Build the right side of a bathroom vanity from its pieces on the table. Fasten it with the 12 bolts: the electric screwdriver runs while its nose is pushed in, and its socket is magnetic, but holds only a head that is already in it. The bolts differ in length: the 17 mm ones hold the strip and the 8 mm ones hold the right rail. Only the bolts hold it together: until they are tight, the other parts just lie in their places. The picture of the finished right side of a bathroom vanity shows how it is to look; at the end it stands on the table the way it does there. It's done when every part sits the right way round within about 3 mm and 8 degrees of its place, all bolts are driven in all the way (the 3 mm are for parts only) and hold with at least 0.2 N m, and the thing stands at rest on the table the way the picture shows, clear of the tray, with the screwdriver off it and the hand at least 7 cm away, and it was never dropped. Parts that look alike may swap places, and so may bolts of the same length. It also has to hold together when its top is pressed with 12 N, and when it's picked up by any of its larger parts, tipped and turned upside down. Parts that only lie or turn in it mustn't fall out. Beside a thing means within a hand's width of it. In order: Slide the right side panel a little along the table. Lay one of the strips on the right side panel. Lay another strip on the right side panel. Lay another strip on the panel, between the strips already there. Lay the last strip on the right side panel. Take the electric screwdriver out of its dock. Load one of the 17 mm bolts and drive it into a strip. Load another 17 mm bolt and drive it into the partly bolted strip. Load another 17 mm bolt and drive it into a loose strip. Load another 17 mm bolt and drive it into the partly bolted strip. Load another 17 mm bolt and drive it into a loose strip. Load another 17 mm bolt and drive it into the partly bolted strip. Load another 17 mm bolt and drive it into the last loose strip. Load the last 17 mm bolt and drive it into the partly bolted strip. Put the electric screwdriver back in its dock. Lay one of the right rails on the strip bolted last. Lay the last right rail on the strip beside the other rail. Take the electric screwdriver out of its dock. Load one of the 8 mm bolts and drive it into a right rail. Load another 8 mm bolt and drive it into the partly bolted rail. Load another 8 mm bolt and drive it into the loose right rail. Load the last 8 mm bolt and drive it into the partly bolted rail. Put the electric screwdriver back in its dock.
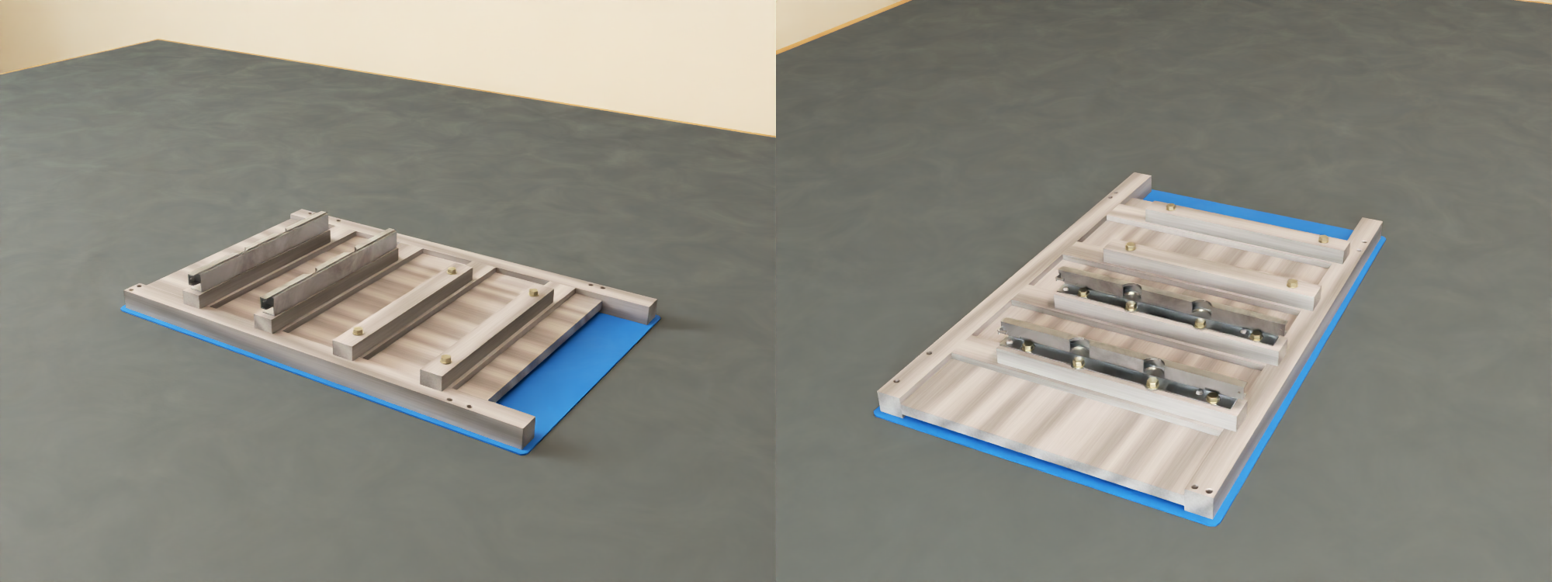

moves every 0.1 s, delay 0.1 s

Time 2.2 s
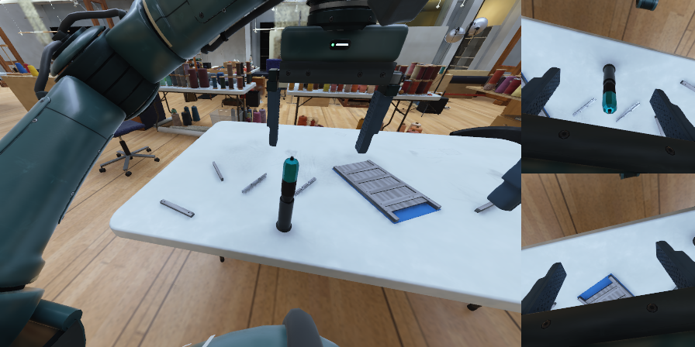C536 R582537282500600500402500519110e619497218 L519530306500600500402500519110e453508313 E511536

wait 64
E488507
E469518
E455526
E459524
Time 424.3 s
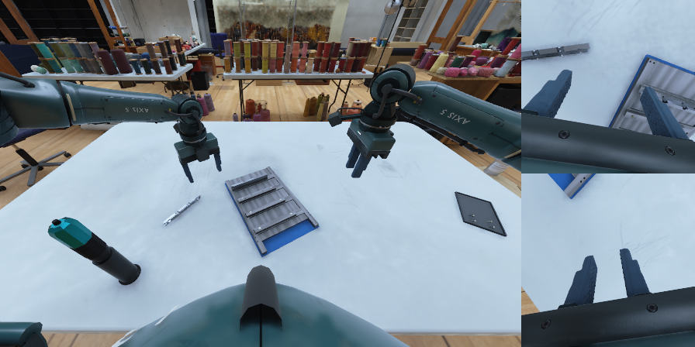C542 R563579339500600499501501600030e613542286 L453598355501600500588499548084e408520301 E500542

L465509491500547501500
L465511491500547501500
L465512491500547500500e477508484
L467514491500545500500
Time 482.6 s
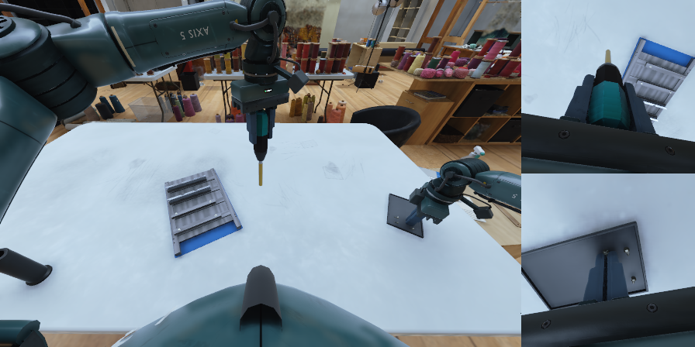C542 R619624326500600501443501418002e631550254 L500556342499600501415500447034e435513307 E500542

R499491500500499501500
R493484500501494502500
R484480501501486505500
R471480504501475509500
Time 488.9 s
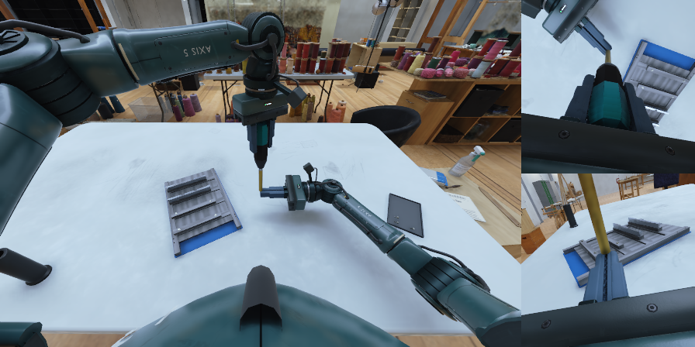C542 R499603342400503500500500600002e589598275 L500562341499600501416500446034e434515308 E500542

hold
R500499499
hold
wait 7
R500499500500500501514
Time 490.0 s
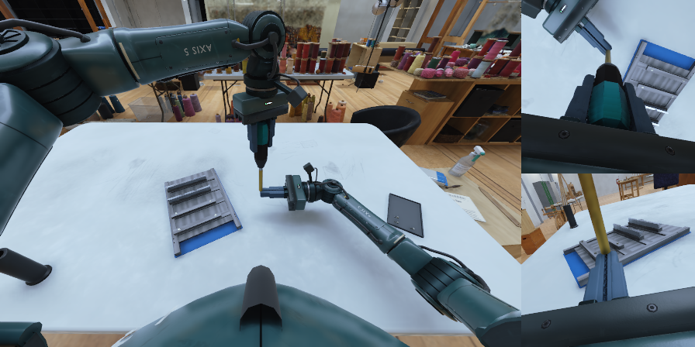C542 R499603341400502500500500600002e589598275 L500562341499600500416499446034e434515308 E500542

R500499500500500501507
hold
hold
hold
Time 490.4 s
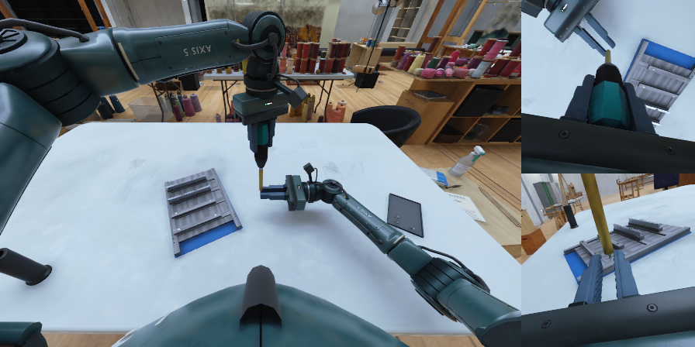C542 R500603341400502500500500600016e589598275 L500562342499600502416500446034e434515308 E500542

hold
hold
hold
R501499500 L500498500
R505498500 L500494500
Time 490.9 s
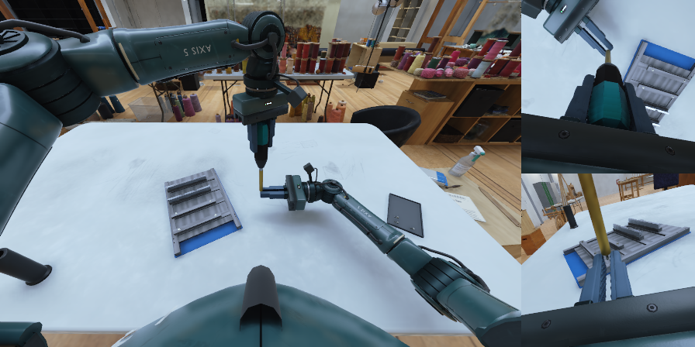C542 R500603342400502500500500600008e589598275 L500562341500600501415500447034e434515308 E500542

R513499499497500499500 L495489500
R523502498490500495500 L487484501
R533503498480501491500 L475483503
R540502497470503487500 L462487504
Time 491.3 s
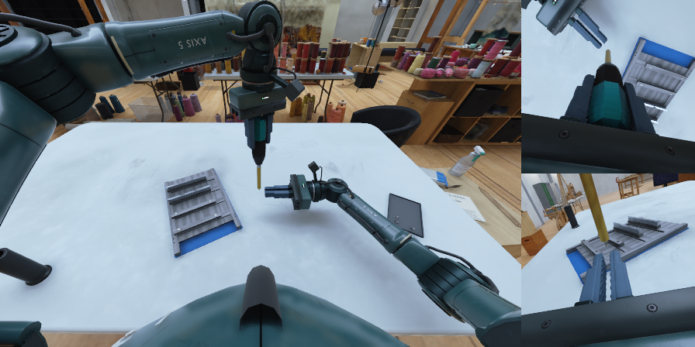C542 R505603341400504500500506600007e593596274 L498558342499600501415500447034e432514307 E500542

R543503496463506485500 L454492506
R543503496460508483500 L452495506
R543503497460511483500 L452499506e464502488
R543503497460514483500 L451502506
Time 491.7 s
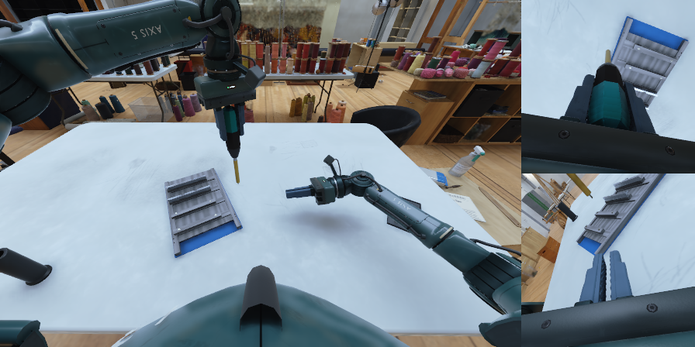C542 R522604340403525500513552584007e608584272 L480555344500600501415500447034e418514304 E500542

R542504496461516483500 L452505506
R543503496461518482500 L451507506
R542503497463521482500 L452509505
R542503497465524482500 L453510505
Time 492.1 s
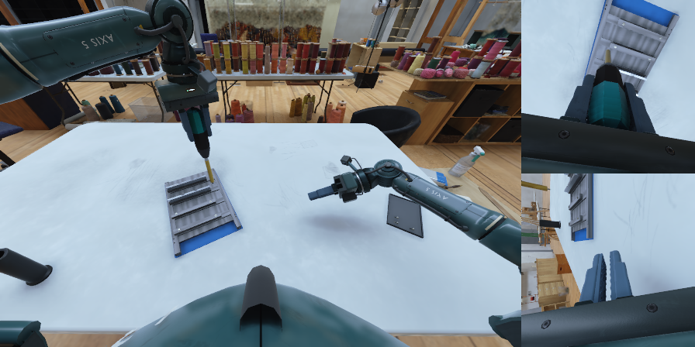C542 R540606338412548500545581538007e618571269 L460557347500600501415500447034e404517298 E500542

R542503496466526483500 L454513506
R541503496467528483500 L455516506e477509484
R541503496469531482500 L462518504
R541503496472532482500 L475518502
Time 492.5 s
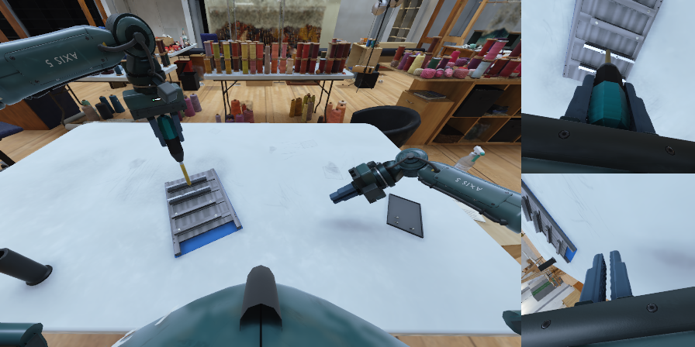C542 R558607337428569501567571476007e624561266 L440563349500600501415500447034e393522292 E500542

R542503496474534482500 L488516501
R542504496476537482500 L496511501
R541503496478538482500 L499507500
R541503496481539482500 L500504499
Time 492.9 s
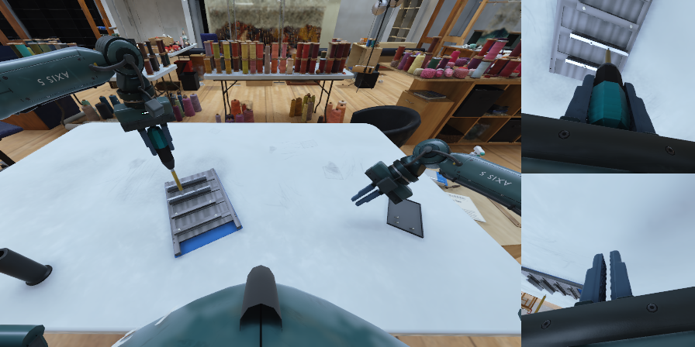C542 R575608335449586502555534424007e627554263 L433570350500600501415500447034e389525289 E500542

R542503496484541482500 L501503500
R541503496486541482500 L501500500
R541503497489542482500e503491496
R541504497492543482500
